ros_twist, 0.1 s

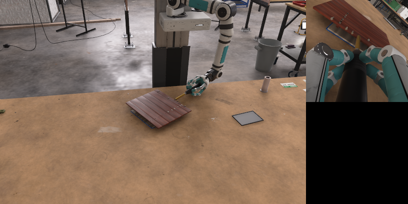R 458 23 58, 52 -83 -18, -84 -45 -31, 26, tips 0 -22 145, 19 -6 144, 11 16 145, -13 17 145, -23 -7 145. Base. Camera 1743 -396 864, -82 11 -56, 14 99 0

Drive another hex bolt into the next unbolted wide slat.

twist: {linear: {x: -0.035, y: 0.053, z: 0.011}, angular: {x: 0.00, y: 0.00, z: 0.00}}
gripper: {position: 0.012}
thumb: {thumb_x: 0.000, thumb_y: 0.000, thumb_z: 0.000}
index: {index_x: 0.000, index_y: 0.000, index_z: 0.000}
middle: {middle_x: 0.000, middle_y: 0.000, middle_z: 0.000}
ring: {ring_x: 0.000, ring_y: 0.000, ring_z: 0.000}
little: {little_x: 0.000, little_y: 0.000, little_z: 0.000}
cmd_vel: {linear: {x: 0.000, y: 0.000}, angular: {z: 0.00}}
